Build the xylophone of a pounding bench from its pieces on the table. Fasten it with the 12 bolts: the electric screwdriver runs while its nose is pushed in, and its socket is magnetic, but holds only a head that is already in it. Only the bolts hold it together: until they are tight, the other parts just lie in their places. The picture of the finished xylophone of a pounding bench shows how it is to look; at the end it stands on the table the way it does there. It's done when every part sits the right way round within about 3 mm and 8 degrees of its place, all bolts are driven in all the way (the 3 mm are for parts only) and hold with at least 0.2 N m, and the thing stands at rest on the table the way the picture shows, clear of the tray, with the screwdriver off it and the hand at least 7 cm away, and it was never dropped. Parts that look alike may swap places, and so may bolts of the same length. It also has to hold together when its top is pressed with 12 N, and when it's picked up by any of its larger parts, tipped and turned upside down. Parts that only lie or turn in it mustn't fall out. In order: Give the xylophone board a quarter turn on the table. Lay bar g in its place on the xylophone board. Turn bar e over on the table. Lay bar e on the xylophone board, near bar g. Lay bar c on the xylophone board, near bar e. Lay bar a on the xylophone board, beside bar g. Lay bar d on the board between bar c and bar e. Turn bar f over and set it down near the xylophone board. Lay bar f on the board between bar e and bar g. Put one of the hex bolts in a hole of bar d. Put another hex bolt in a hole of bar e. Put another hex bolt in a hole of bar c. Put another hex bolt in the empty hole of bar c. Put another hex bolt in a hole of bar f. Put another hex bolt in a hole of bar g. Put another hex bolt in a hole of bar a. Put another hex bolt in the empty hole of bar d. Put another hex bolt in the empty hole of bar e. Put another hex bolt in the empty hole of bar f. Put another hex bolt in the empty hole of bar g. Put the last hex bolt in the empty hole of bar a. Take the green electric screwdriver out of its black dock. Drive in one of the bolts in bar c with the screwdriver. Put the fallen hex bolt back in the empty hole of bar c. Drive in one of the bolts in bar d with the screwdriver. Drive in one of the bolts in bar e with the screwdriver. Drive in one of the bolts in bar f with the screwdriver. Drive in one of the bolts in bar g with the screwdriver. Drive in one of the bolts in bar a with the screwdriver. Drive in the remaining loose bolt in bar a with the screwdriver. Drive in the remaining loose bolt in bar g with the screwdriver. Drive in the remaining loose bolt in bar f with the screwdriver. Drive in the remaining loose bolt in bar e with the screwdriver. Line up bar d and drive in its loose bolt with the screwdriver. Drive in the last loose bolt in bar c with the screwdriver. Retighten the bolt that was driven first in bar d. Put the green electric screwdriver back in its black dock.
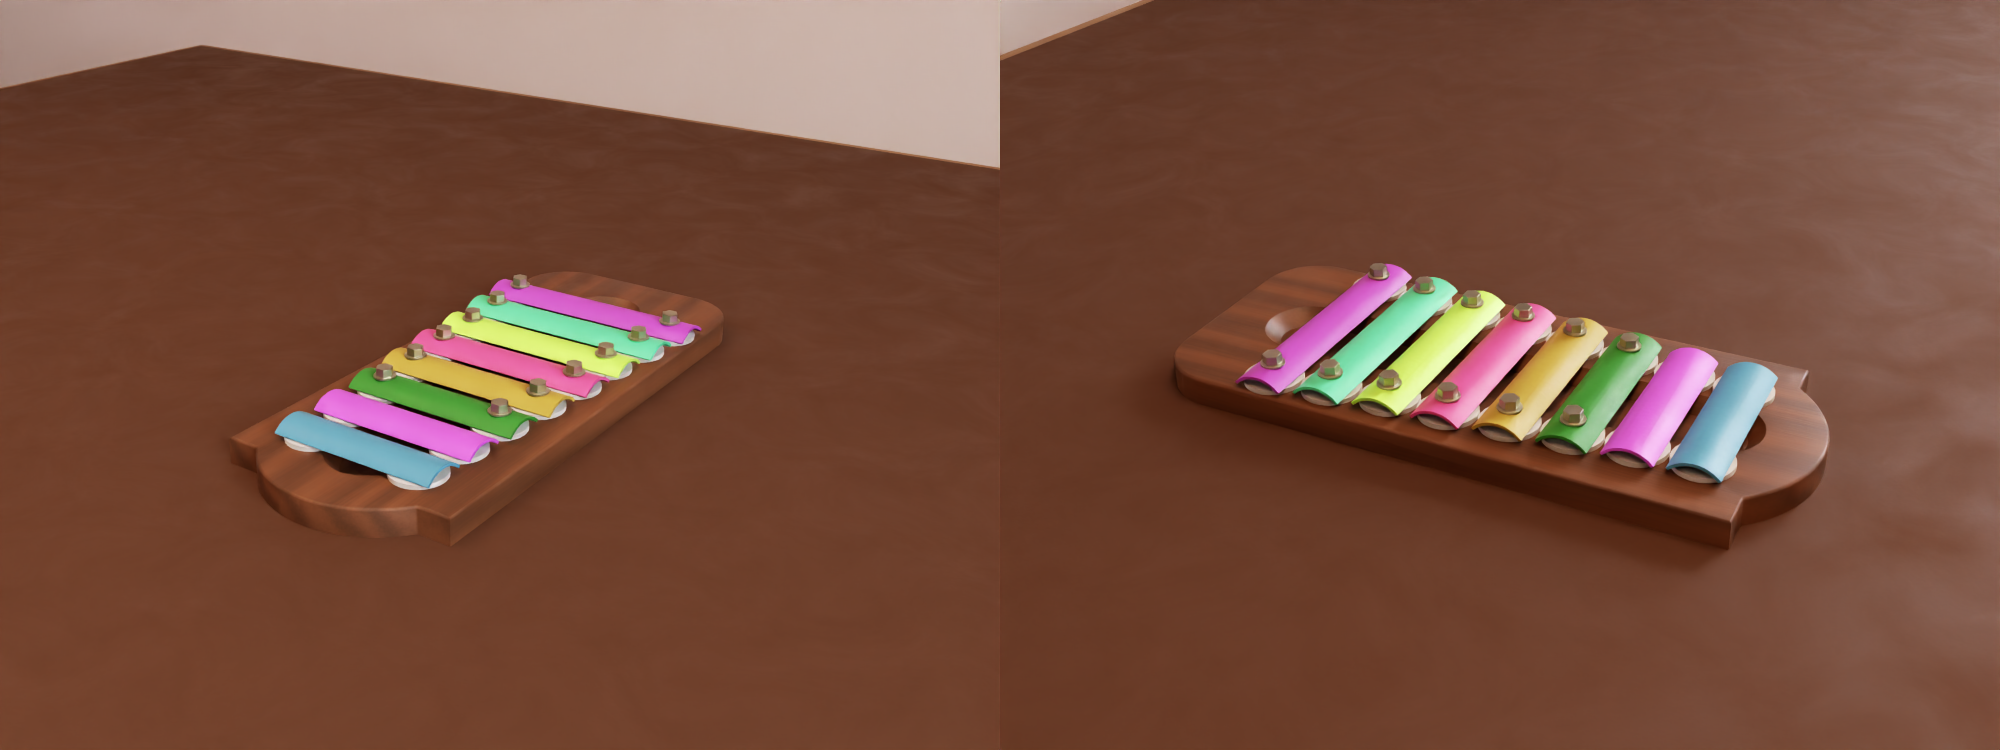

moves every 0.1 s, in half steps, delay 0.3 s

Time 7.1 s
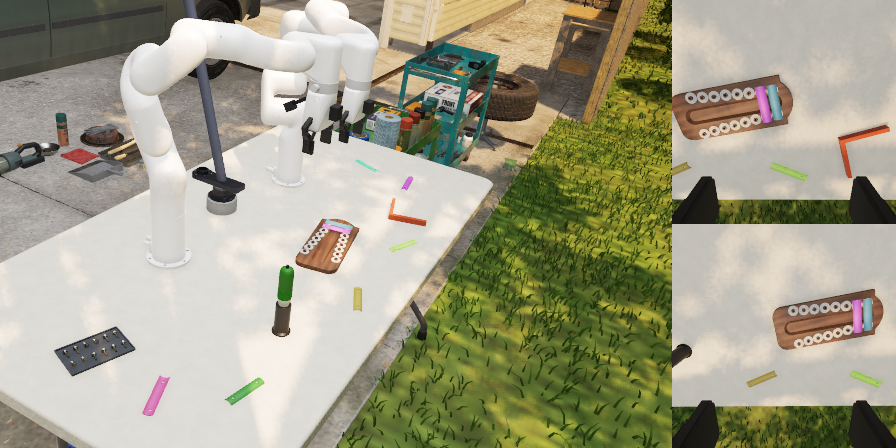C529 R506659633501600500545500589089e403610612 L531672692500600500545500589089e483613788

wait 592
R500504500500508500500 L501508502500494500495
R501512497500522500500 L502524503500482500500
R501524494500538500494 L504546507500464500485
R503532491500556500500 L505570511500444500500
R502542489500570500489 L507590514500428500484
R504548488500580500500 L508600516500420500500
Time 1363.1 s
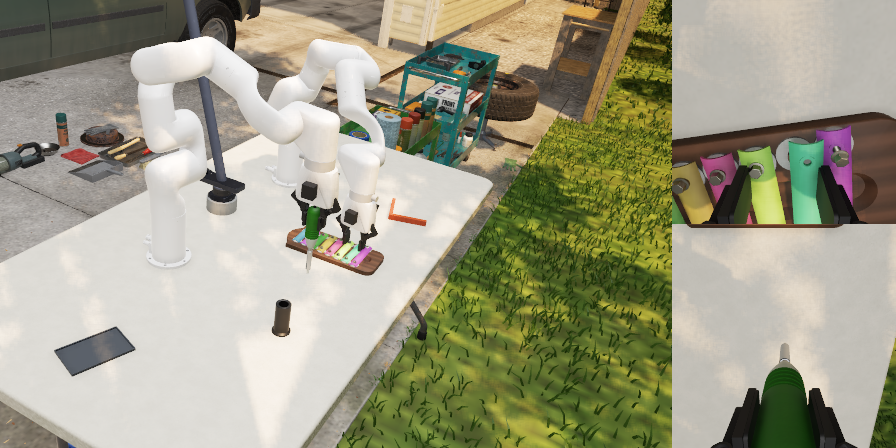C529 R509692589502600504591500458035e410610622 L543742652500600500583500445048e511623733

hold
hold
hold
hold
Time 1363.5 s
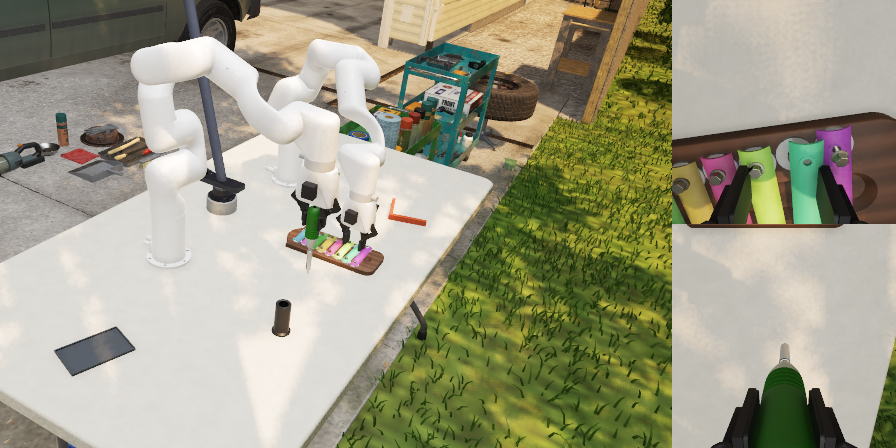C529 R509692589502600504591500458035e410610622 L543742652500600500583500445048e511623733

hold
hold
hold
hold
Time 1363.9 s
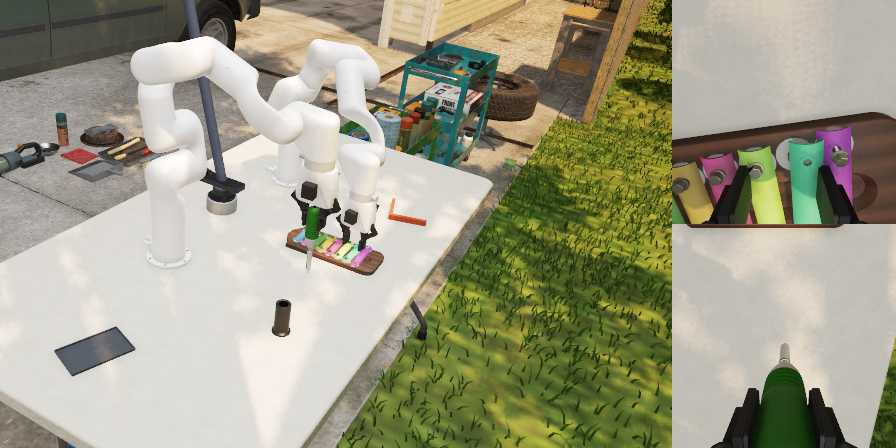C529 R509692589502600504591500458035e410610622 L543742652500600500583500445048e511623733

hold
hold
hold
hold
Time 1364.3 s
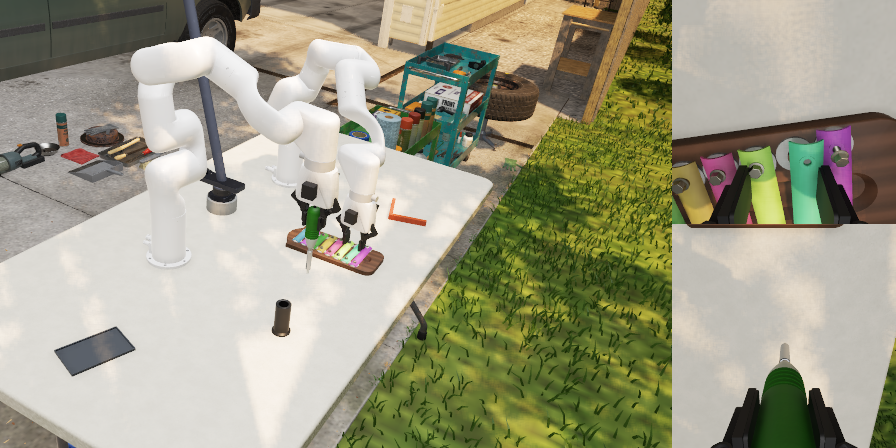C529 R509692589502600504591500458035e410610622 L543742652500600500583500445048e511623733

hold
hold
hold
hold
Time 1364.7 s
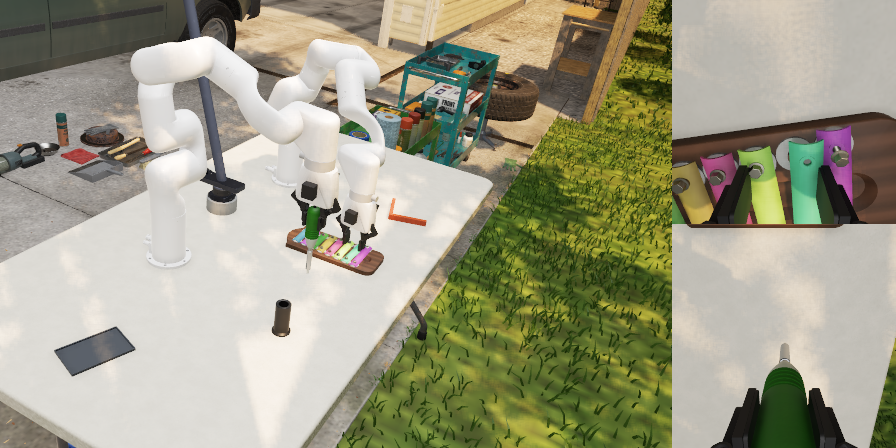C529 R509692589502600504591500458035e410610622 L543742652500600500583500445048e511623733

hold
hold
hold
hold
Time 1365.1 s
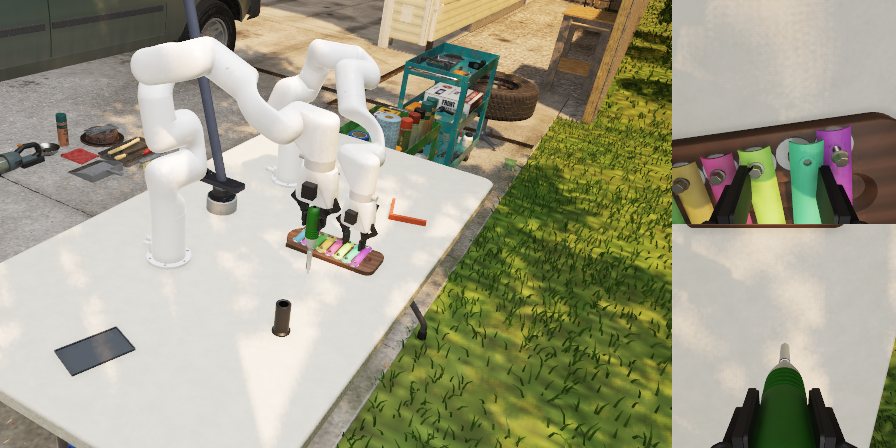C529 R509692589502600504591500458035e410610622 L543742652500600500583500445048e511623733

hold
hold
hold
hold
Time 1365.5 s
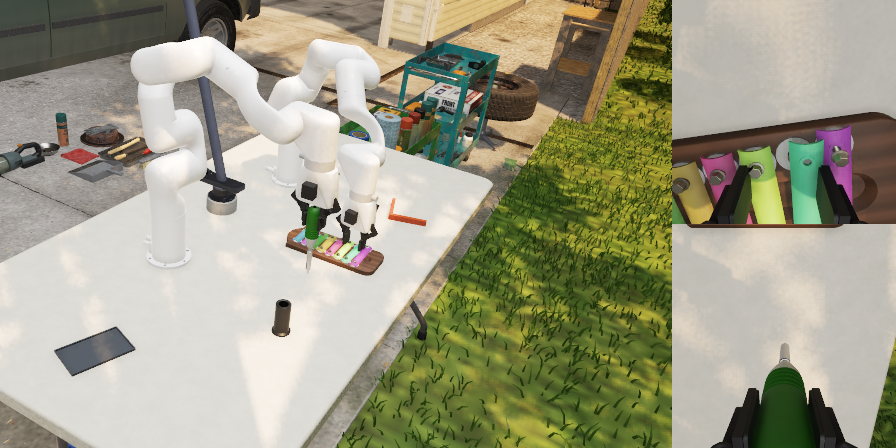C529 R509692589502600504591500458035e410610622 L543742652500600500583500445048e511623733

hold
hold
hold
hold
